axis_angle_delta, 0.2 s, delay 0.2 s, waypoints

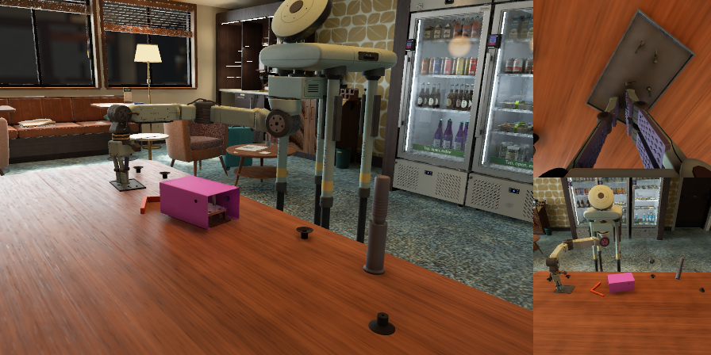R 755 -311 20, -1 0 -100, 89 45 0, 11. Base. Camera 1307 1246 419, -61 -76 -24, -78 62 2

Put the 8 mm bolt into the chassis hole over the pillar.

position: 0.0 0.0 0.0; gripper: 0.5
base: 0.0 0.0 0.0
